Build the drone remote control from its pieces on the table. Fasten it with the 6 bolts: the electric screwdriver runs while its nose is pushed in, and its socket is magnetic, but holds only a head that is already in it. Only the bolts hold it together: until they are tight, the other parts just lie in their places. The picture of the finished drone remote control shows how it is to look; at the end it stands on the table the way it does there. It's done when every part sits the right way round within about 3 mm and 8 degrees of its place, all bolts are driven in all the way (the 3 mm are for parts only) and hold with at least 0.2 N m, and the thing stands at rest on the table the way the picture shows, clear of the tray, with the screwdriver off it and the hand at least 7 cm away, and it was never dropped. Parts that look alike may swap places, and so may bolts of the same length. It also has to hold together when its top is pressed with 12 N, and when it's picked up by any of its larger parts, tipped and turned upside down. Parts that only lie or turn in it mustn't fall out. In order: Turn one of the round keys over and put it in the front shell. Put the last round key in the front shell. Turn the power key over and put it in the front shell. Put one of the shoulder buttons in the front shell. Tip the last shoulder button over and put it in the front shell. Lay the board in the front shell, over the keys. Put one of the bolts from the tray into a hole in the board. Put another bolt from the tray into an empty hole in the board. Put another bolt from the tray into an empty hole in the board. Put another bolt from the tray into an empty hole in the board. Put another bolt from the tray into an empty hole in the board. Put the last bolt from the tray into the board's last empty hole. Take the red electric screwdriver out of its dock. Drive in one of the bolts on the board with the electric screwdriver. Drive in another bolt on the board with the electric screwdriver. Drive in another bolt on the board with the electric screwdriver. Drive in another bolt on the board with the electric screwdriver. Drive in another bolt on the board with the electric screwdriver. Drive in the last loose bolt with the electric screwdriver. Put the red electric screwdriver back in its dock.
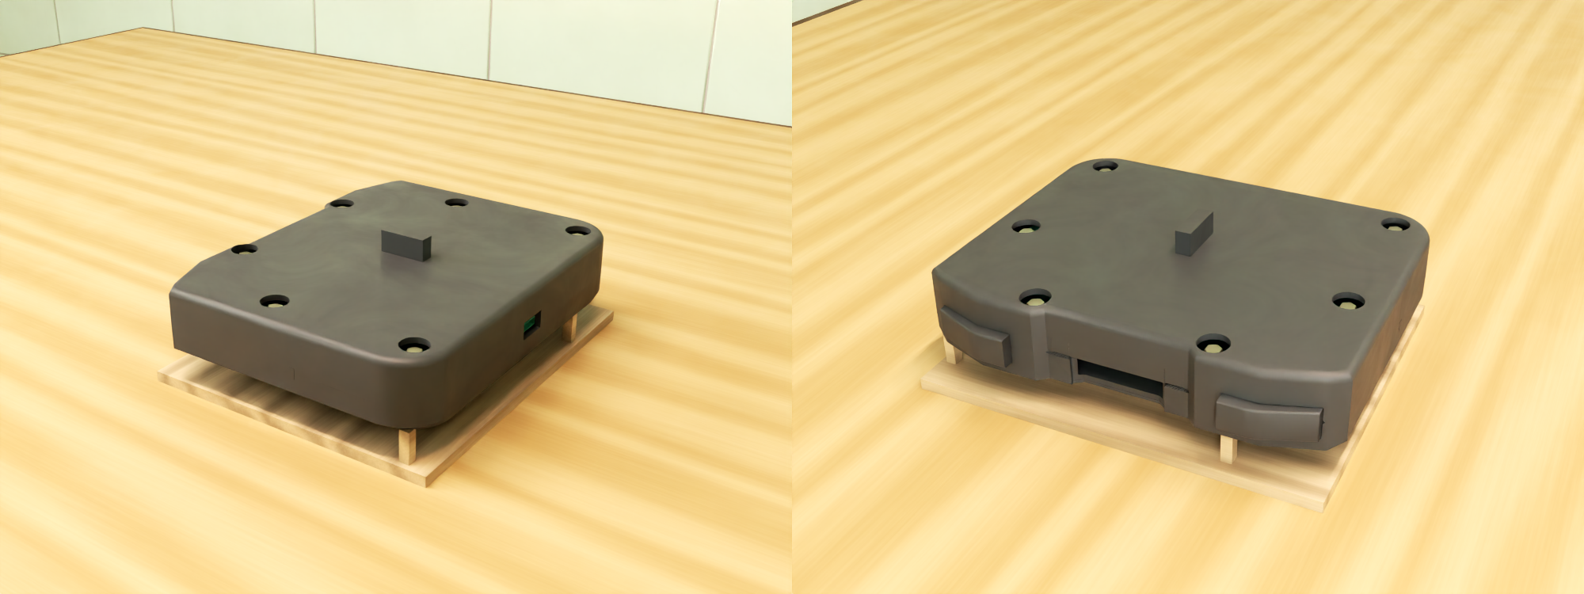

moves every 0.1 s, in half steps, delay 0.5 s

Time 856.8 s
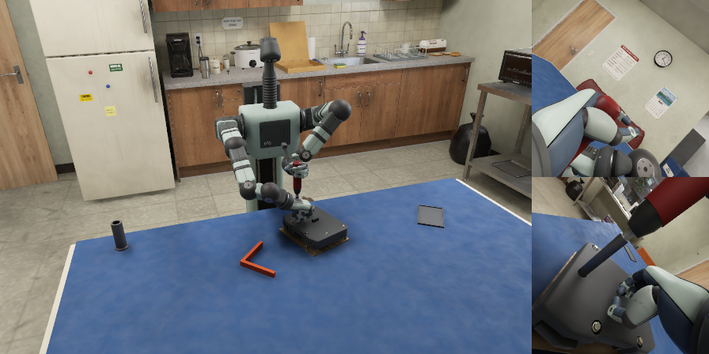C526 R529696558523597506594476525000t515530590i516549592m505537562r492534555e466638600 L517647562450478416414513548007t515482605i515464601m505461570r491465567e570614633

hold
L502506504
hold
hold
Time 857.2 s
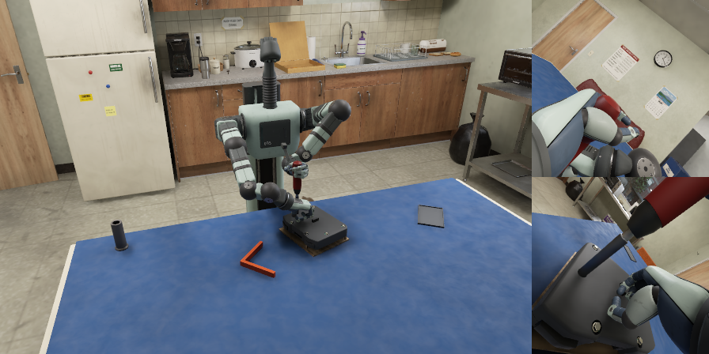C526 R529696558523597506594476525000t515530590i516549592m505537562r492534555e466638600 L517647562450478416414513548007t515482605i515464601m505461570r491465567e570615633

L500506502
hold
hold
hold
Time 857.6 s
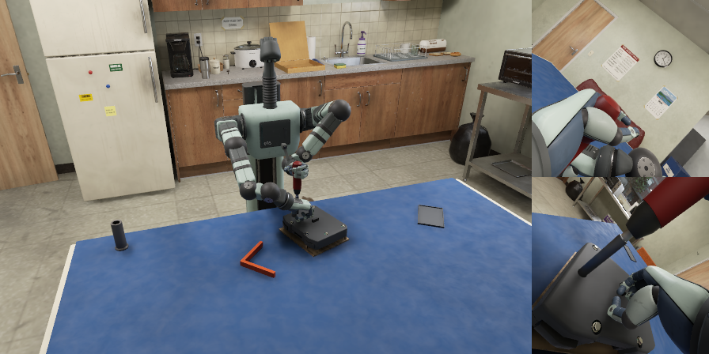C526 R529696558523597506594476525000t515530590i516549592m505537562r492534555e466638600 L517647562450478416414513548007t515482605i515464601m505461570r491465567e570615632

hold
L502506502
hold
hold
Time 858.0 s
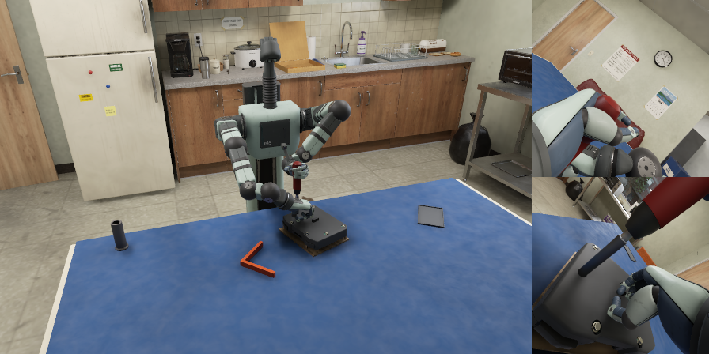C526 R529696558523597506594476525000t515530590i516549592m505537562r492534555e466638600 L517648562450478416414513548007t515482605i515464601m505461570r491465567e569615632

L500506504
hold
hold
hold
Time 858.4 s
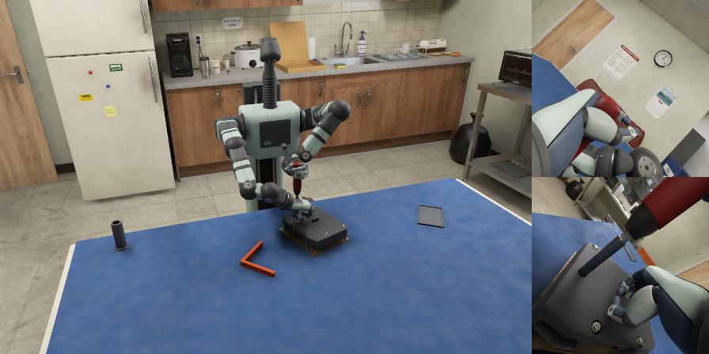C526 R529696558523597506594476525000t515530590i516549592m505537562r492534555e466638600 L517648562450478416414513548007t515482605i515464601m505461570r491465567e569615632

L500506502
L500506502500500500500
hold
hold
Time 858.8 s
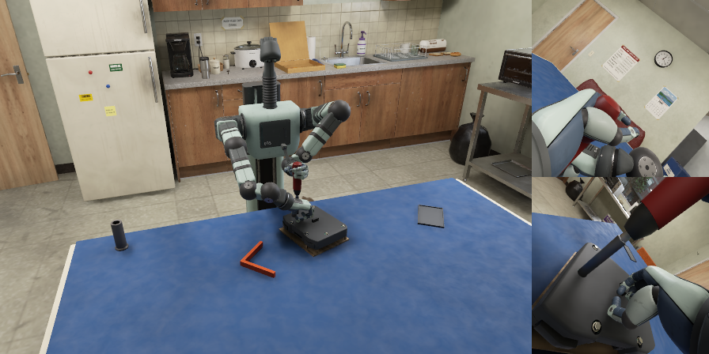C526 R529696558523597506594476525000t515530590i516549592m505537562r492534555e466638600 L517648562450478416413513548007t515482605i515464601m505461570r491465567e569615632

hold
hold
hold
hold
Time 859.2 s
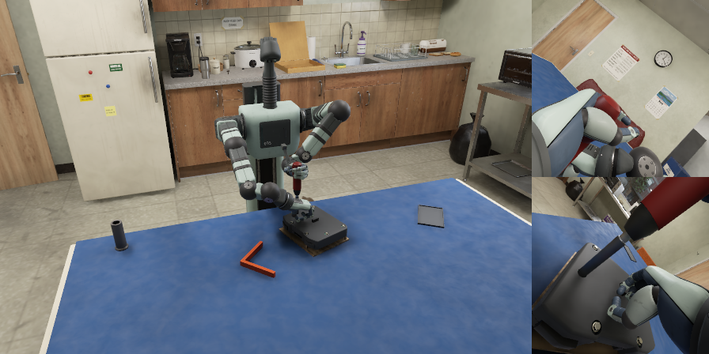C526 R529696558523597506594476525000t515530590i516549592m505537562r492534555e466638600 L517648562450478416413513548007t515482605i515464601m505461570r491465567e569615632

hold
hold
hold
R500500504
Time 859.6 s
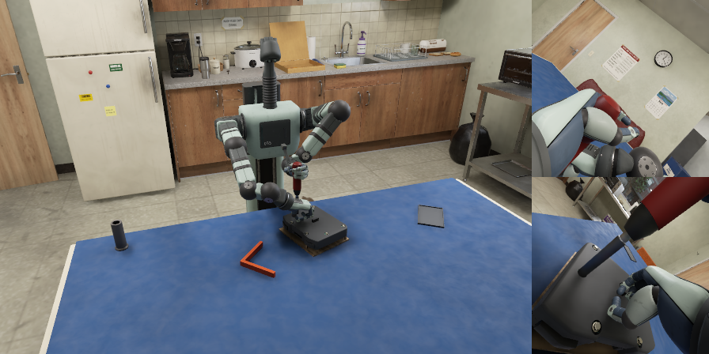C526 R529696558523597506594476525000t515530590i516549592m505537562r492534555e466638600 L517648562450478416413513548007t515482605i515464601m505461570r491465567e569615632

R500502504
R500502504
R500502504
R500502504
R500504504
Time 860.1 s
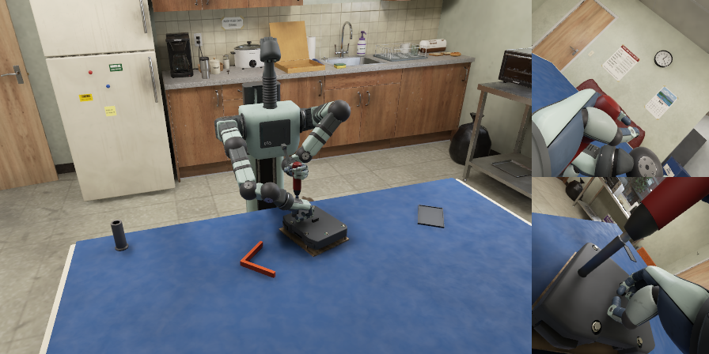C526 R529696558523597506594476525000t515530590i516549592m505537562r492534555e466638600 L517648562450478416413513548007t515482605i515464601m505461570r491465567e569615632

hold
R500502504
R500502504
R500502504
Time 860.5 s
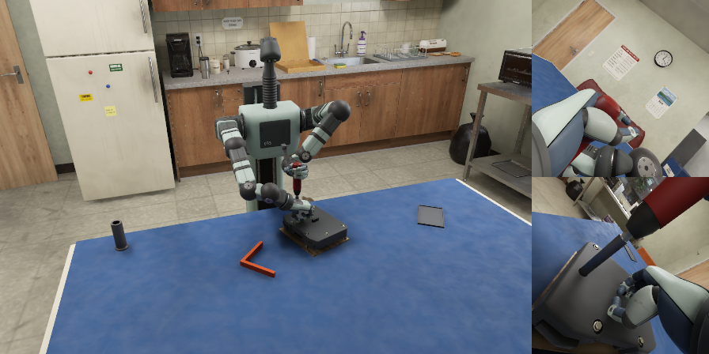C526 R529697558523597506594476525000t515530590i516549592m505537562r492534555e466639600 L517648562450478416413513548007t515482605i515464601m505461570r491465567e569615632

R500502504
hold
L502506502
hold
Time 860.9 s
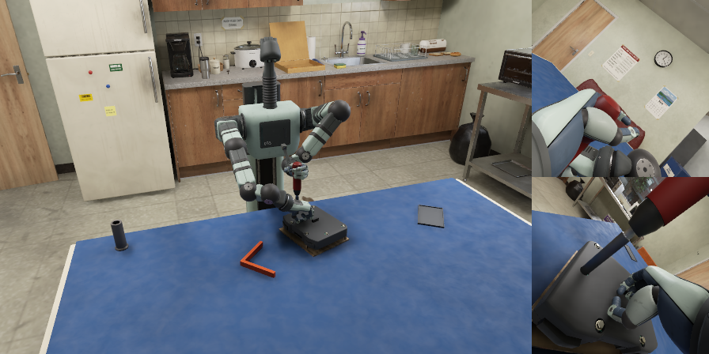C526 R529697557523597506594476525000t515530590i516549592m505537562r492534555e466640600 L517648562450478416413513548007t515482605i515464601m505461570r491465567e569615632

Re496498500
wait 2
R502504504t500499501
hold
R500502504
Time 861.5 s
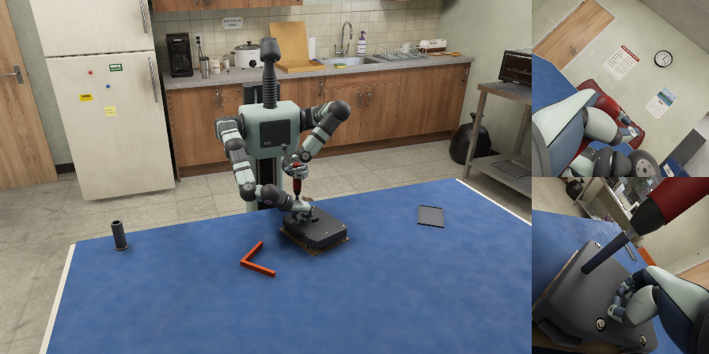C526 R529698557523597506594477525000t515530590i516549592m505537562r492534555e466640600 L517648562450478416413513548007t515482605i515464601m505461570r491465567e569615632

hold
R500504504
L500500498t500468489i507530480
L496504500t501478490i505523485
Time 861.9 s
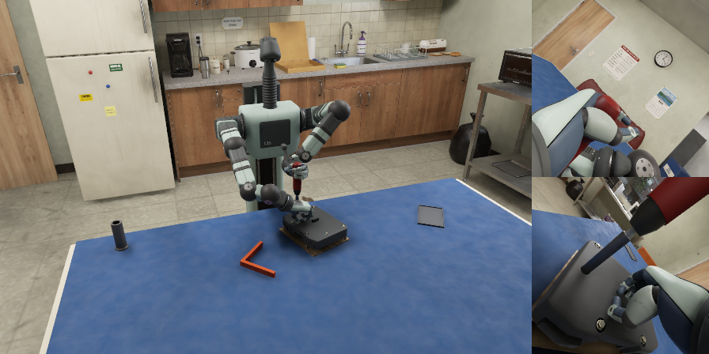C526 R529698558523597506594477525000t515530590i516549592m505537562r492534555e465639600 L517648562450478416413513548007t515482605i515464601m505461570r491465567e569615632

L500504502i505522485
R502502504 L502506502
Lt500481494i505523483
hold
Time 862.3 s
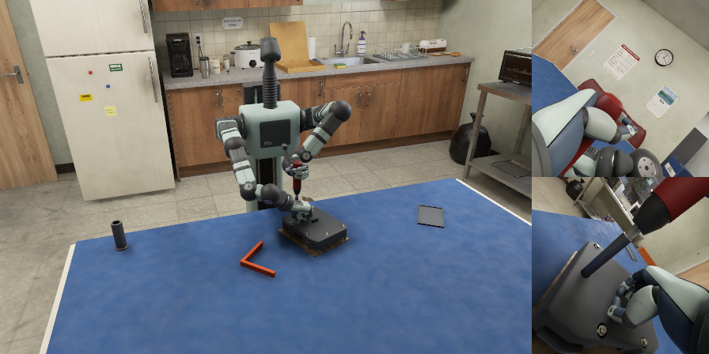C526 R529698558523597506594477525000t514530590i516549592m505537562r492534555e465639600 L518649562450479416413513548001t515477605i516467600m505461569r491465566e570615632

hold
Li505523482
hold
hold
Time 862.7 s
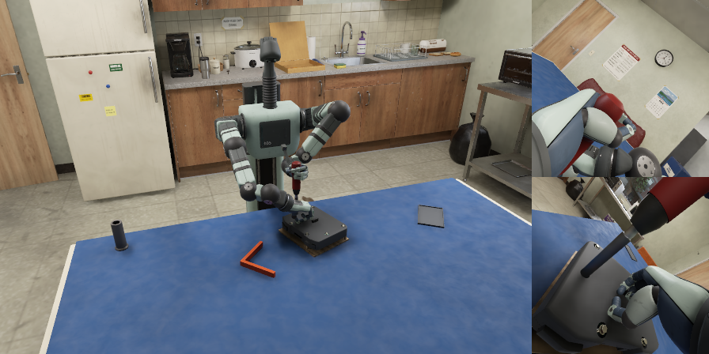C526 R529698557523597506594477525000t515530591i516549592m505537562r492534555e465639600 L517649562450478416413513548000t516476602i516469601m505461569r491465566e569615632

hold
Lt501480493
hold
hold
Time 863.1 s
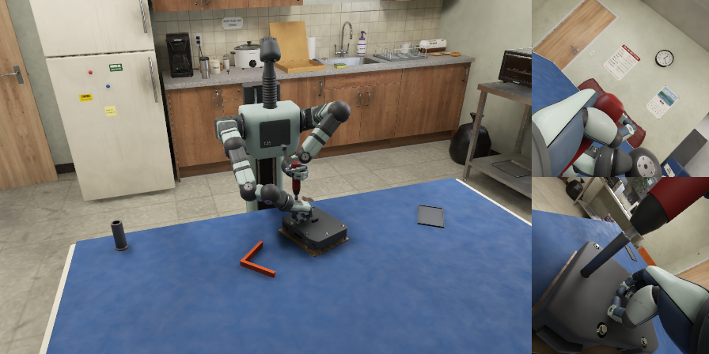C526 R529698557523597506594477525000t515530591i516549592m505537562r492534555e465639600 L517649562450478416413512548000t516476602i516469600m505462569r491466566e569616632

Lt500480494
hold
hold
Li505521483
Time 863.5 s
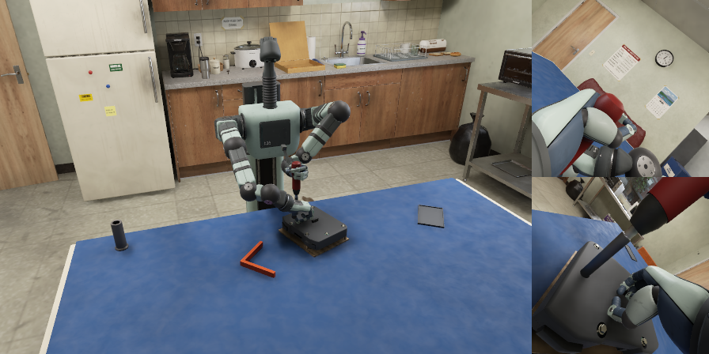C526 R529698557523597506594477525000t515530591i516549592m505537562r492534555e465639600 L517649562450478416413512548000t516477602i516470600m505462569r491466566e569616632

hold
hold
hold
hold
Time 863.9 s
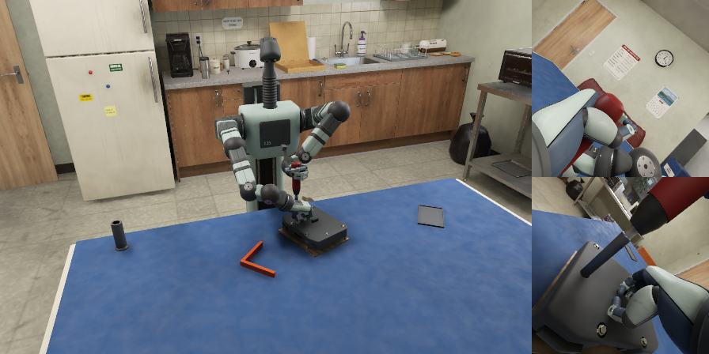C526 R529698557523597506594477525000t515530591i516549592m505537562r492534555e465639600 L517649562450478416413512548000t516477602i516470600m505462569r491466566e569616632

Li505520484
hold
hold
hold
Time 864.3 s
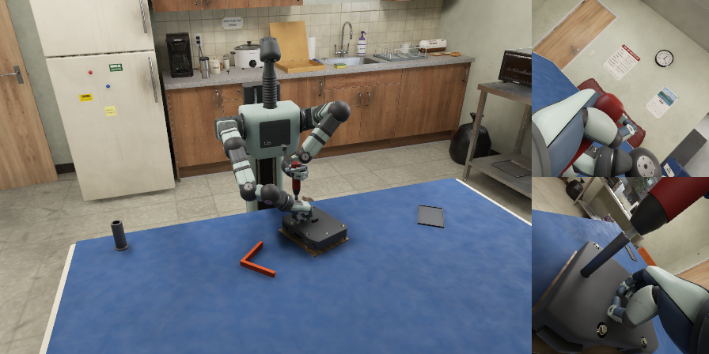C526 R529698557523597506594477525000t515530591i516549592m505537562r492534555e465639600 L517649562450478416413512548000t516477602i516470599m505462569r491466566e569616632

Rt500499500 Lt501479494
hold
hold
L502502502
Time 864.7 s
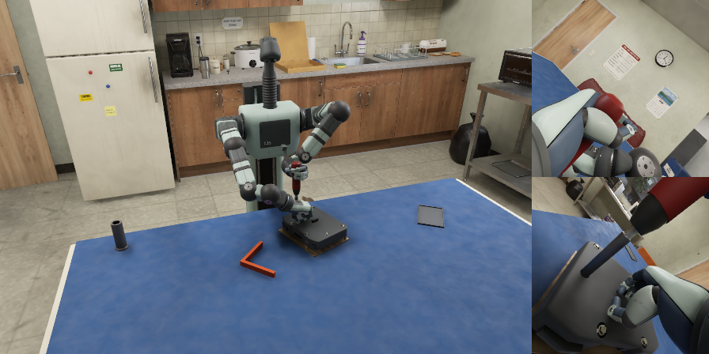C526 R529698557523597506594477525000t515530591i516549592m505537562r492534555e465639600 L517649562450478416413512548000t516477602i516470599m505462569r491466566e569616632

L502490502
L502478502
L502468502
Rt499500500 L502464502
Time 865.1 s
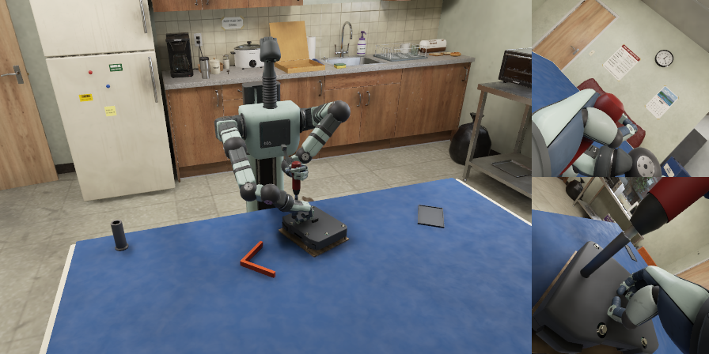C526 R529698557523597506594477525000t515530590i516549592m505537562r492534555e465639600 L517649562450478416413512548000t517477603i516470599m505462569r491466566e569616632

L508464501498502500500
R499500506 L520468496
R499494506t499500501 L542484480
R500490504 L562496466500500500500
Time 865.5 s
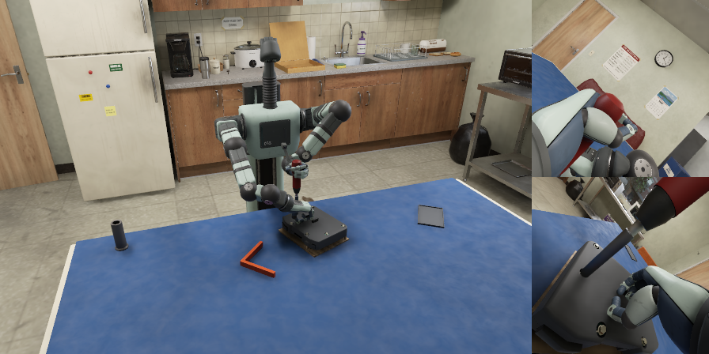C526 R529698557523597506594477525000t515530590i516549592m505537562r492534555e465639600 L517646562450478416413513548000t517477603i516470599m505462569r491465566e570615632

R500490504 L566498462
Rt501500500 L566496464i505521483
L568496462
L570496463
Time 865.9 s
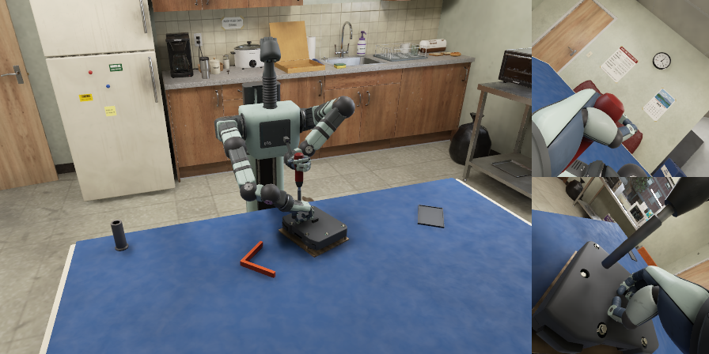C526 R529697557523597506594477525000t514530590i516549592m505537562r492534555e465638600 L521640561449477417414513549000t517477603i517470599m505462569r491465566e574612635

L570498463
L560498462
L540498464
L511498465
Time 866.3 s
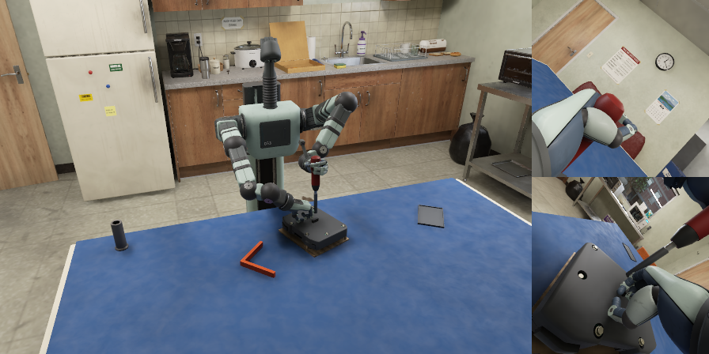C526 R529696557523597506594476525000t514530591i516549592m505537562r492534555e465637600 L535640552449476417414513549000t517477603i516470599m505462569r491465565e577608638

L467498469
L435500469
L424498472
L424498474
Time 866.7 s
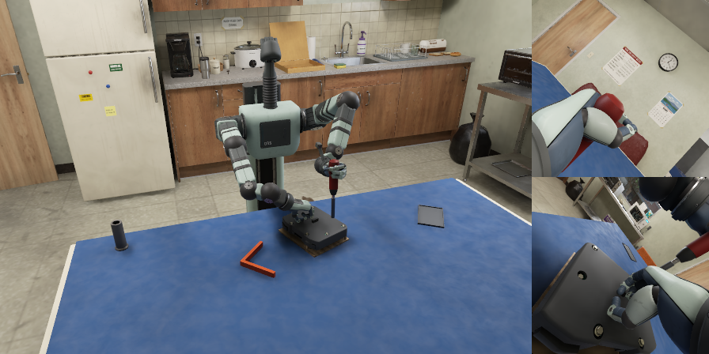C526 R530696557523597506594477525000t515530591i516549592m505537562r492534555e465637600 L549640542449476417414513549000t517477603i516470600m505462569r491465565e579608639

L426496475
L436498476
L452500481
L469504489
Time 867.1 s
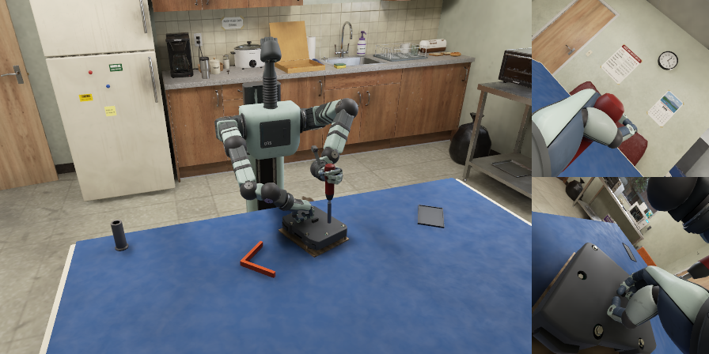C526 R530696557523597506594477525000t515530591i516549592m505537562r492534555e465637600 L541640535449477417414513549000t517477603i516470599m505462569r491465565e577614635

L486510497
L498514502
hold
hold
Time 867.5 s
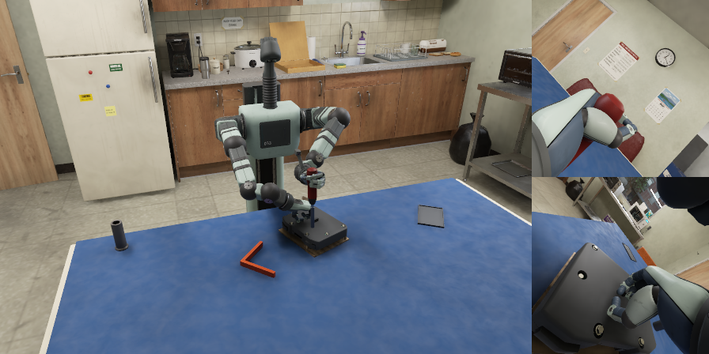C526 R529696557523597506594476525000t515530591i516549592m505537562r492534555e465637600 L526640528450477417414513549000t517477603i517470599m505462569r491465565e569622630

L500496504
hold
hold
hold
